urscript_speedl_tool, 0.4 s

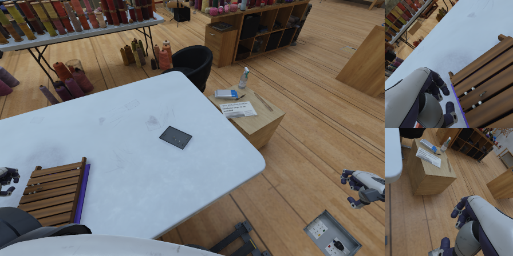R 516 554 191, 0 100 0, 21 0 98, 26, tips 16 18 107, 16 76 107, 6 44 75, -10 40 66, -21 39 59. L -668 607 230, 0 100 0, 24 0 -97, 5, tips 17 -33 106, 18 -62 108, 7 -43 74, -10 -40 66, -22 -39 59. Base. Head 12 49. Camera 683, 0 76 65, 100 0 0

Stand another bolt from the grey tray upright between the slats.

speedl(in_tool([0.000, 0.000, 0.000, 0.00, 0.00, 0.00]), a=5) # right
rq_move(185) # right
set_thumb([0.000, 0.000, 0.000]) # right
set_index([0.000, 0.000, 0.000]) # right
set_middle([0.000, 0.000, 0.000]) # right
set_ring([0.000, 0.000, 0.000]) # right
set_little([0.000, 0.000, 0.000]) # right
speedl(in_tool([0.077, 0.012, 0.031, 0.05, -0.01, -0.29]), a=5) # left
rq_move(249) # left
set_thumb([0.000, -0.008, -0.003]) # left
set_index([-0.002, 0.006, -0.005]) # left
set_middle([0.000, -0.004, -0.001]) # left
set_ring([0.000, 0.000, -0.003]) # left
set_little([0.000, 0.000, 0.000]) # left
set_base([0.000, 0.000, 0.000])
set_head([0.00, 0.00])
